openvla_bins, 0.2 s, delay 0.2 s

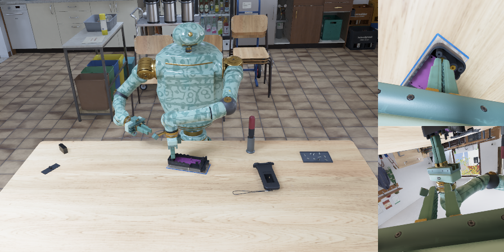R -214 28 1880, 78 35 -52, 63 -40 67, 13. L -82 151 1833, 3 88 48, -12 -47 87, 2. Base. Camera 1078, -4 -87 -48

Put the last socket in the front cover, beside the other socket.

128 128 128 128 128 128 31 128 128 128 127 128 128 39 128 128 128
